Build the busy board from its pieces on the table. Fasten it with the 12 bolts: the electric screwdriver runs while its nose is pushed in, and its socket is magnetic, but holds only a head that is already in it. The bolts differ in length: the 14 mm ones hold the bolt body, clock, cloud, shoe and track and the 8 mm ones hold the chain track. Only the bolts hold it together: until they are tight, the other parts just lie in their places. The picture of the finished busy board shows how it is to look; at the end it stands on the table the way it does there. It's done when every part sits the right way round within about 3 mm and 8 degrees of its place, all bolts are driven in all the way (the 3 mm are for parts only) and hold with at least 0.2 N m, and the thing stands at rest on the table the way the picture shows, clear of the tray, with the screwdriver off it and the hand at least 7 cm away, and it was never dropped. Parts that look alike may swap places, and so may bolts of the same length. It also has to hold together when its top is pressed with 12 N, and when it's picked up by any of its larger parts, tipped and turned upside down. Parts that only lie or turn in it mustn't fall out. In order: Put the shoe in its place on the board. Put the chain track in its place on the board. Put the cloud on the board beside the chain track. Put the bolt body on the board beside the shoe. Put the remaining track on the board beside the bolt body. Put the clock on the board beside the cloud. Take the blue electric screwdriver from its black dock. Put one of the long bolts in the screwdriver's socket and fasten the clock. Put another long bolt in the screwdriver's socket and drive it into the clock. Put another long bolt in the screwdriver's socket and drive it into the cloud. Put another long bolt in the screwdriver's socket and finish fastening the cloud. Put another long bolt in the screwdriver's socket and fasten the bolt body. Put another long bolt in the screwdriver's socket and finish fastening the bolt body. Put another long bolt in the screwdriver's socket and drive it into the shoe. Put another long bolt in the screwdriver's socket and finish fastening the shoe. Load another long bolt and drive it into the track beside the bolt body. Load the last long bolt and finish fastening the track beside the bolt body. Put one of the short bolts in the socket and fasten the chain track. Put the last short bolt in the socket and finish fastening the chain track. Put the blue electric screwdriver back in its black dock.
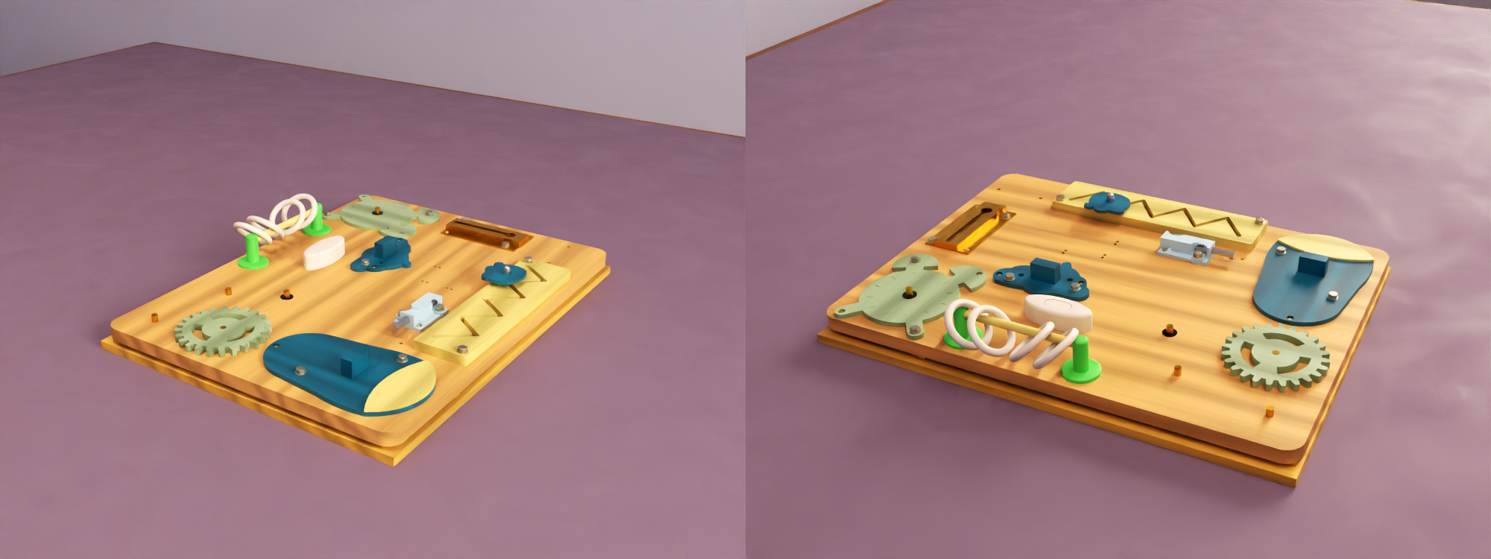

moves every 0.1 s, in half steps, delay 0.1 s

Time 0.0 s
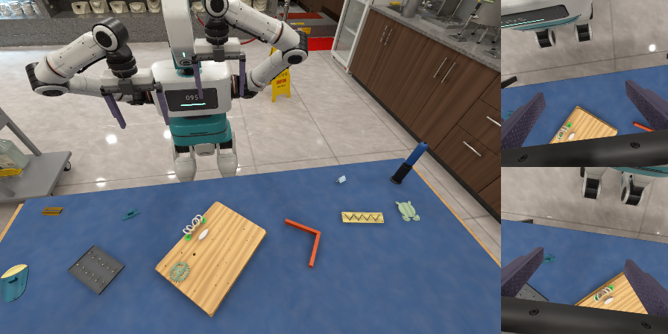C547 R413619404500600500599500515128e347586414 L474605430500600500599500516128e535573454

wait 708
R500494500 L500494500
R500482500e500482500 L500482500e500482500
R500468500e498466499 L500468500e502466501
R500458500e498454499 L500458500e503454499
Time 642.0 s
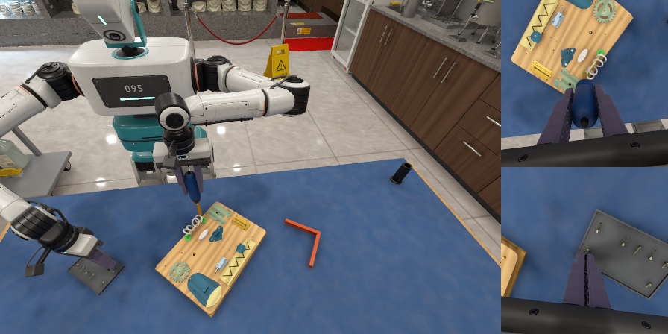C547 R395688317532595499406532509002e311604355 L454635352500600501401500484032e521577381

R551486542482448462500 L412472519
R539490532485460469500 L425480516
R525494521488476478500 L449494512
R520494517489482484500 L471502508
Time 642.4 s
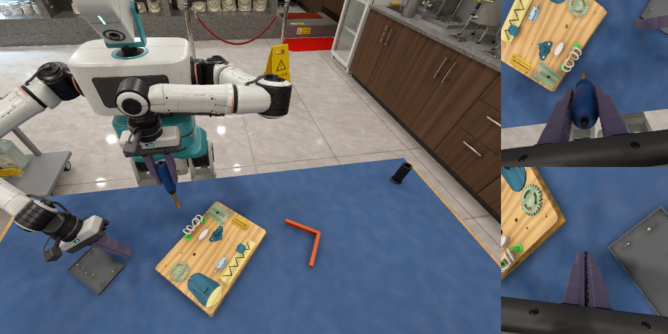C547 R404685324553585502418552477002e305609360 L438631355500600501401501484032e509574373

R526492522486476481500
R535492530480468473500e484516518
R544488538469460463500
R547484542466460461500
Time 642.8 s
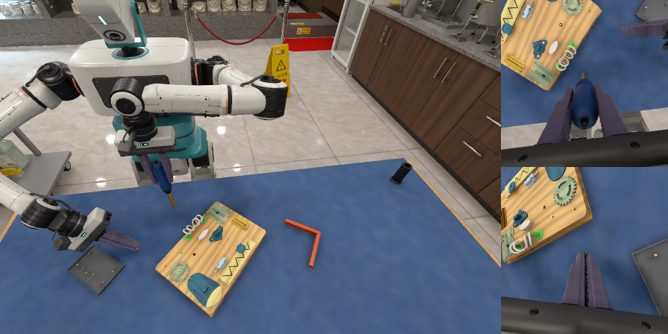C547 R412683331568573503438560450002e302613364 L436632356500600501401500484032e509574373

R538486534468470468500
R529490526476478475500
R520494517483484482500
R520494517480486483500
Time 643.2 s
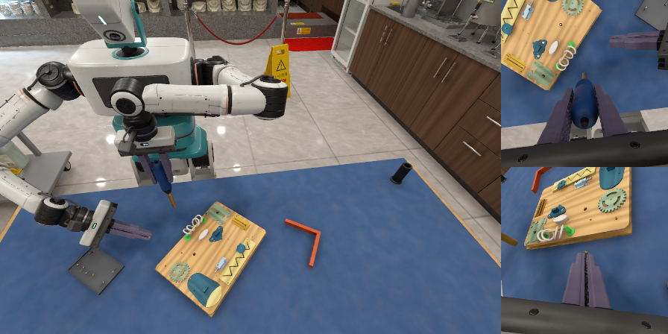C547 R419681337581559504461559429002e300620369 L436632356500600501401500484032e509574373

R529490528470480473500
R540486538459476464500
R546482544451476459500
R549480546446476455500
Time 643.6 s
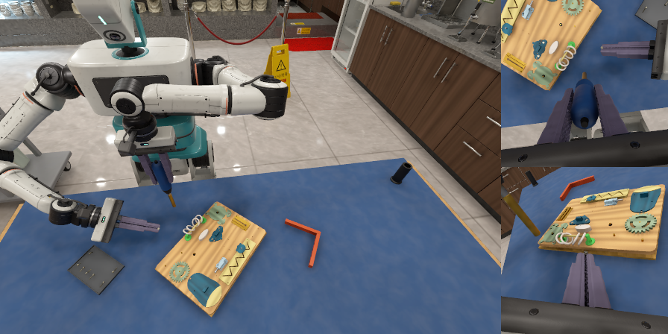C547 R427678344592538505487542410002e301633377 L436632356500600501401500484032e509574373

R549478546442480453500
R542480542448486459500
R532486532460490470500
R520492520474492481500
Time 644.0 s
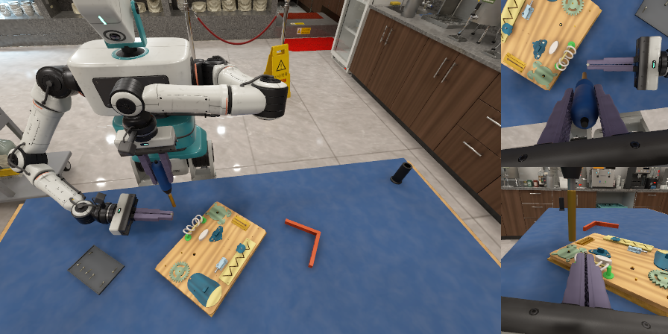C547 R436673353599512507506507400002e309650391 L436632356500600501401500484032e509574373

R509498508488496490500
R502500504497500498500
R499500502
hold
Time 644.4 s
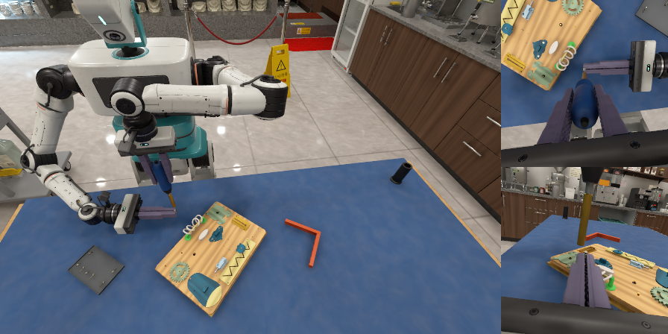C547 R437673354599508507507501400002e311652393 L436632356500600501401500484032e509574373

R500500500
hold
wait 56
L499500497
L501502491
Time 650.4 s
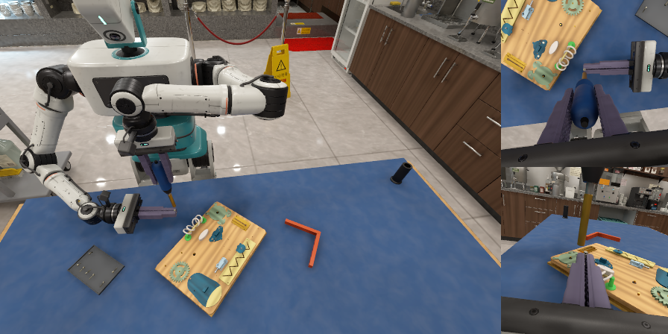C547 R437673354599508508507501400002e311652393 L436632355500600501401500484032e509574373

L501504487
L500506488
L500506496
L500504500
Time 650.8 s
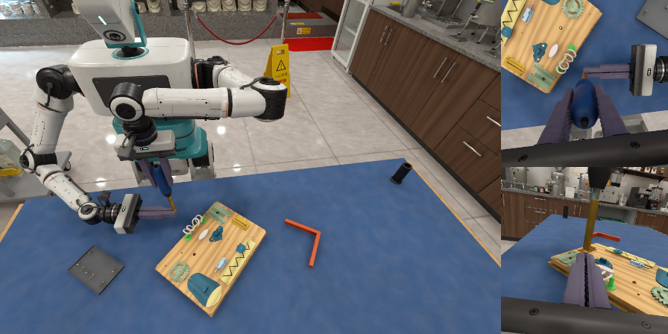C547 R437673354599508508507502400002e311652393 L437634353500600501401500484032e508575372

L500502500
L500502500
L499504502
L499506502
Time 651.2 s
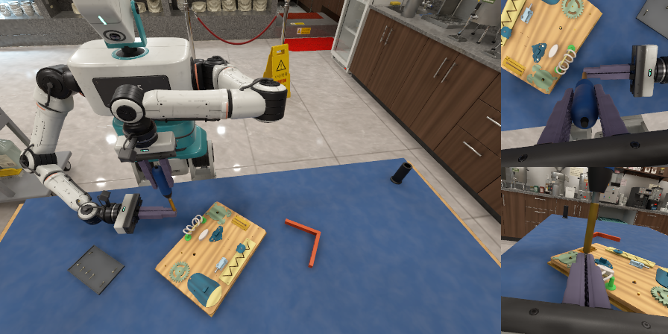C547 R437673354599508508507502400002e311652393 L437635353500600501401500484032e508575372

L500510500
L500512500
L500512500
hold
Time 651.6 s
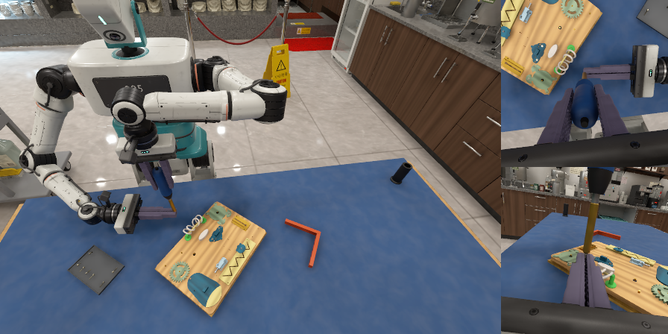C547 R437674354599510507507502400002e311651393 L437636353500600501401500484032e508576372

hold
hold
L500500500
L500494500
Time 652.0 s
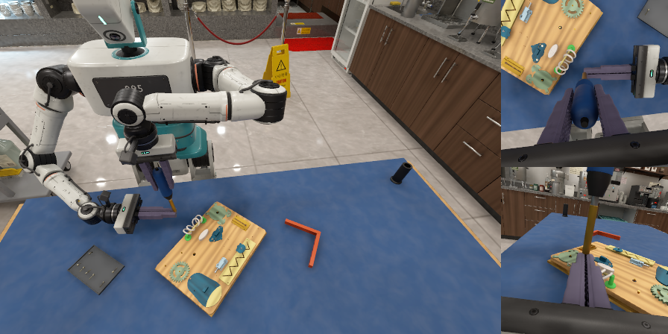C547 R437674354599509507507502400002e311651393 L437636353500600501401500484032e508576372

L500492500
hold
hold
hold
hold
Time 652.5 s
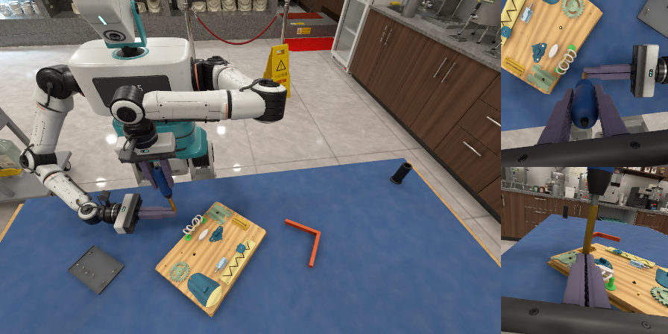C547 R437673354599508507507502400002e311651393 L437635353500600501401500484032e508576372

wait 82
R500500500500500500515
R500500500500500500510
hold
hold
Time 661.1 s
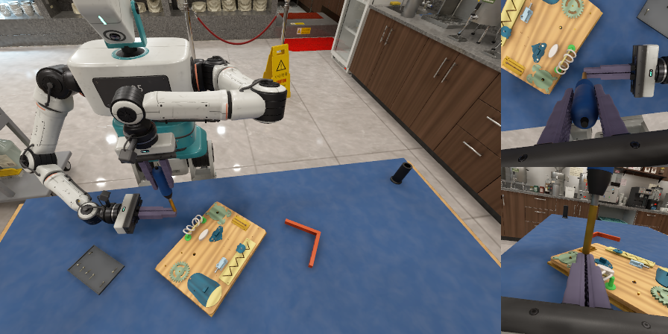C547 R437673354599508507507502400003e311652393 L437635353500600501401500484032e508576372

hold
hold
L499496502
R496500500 L499488502
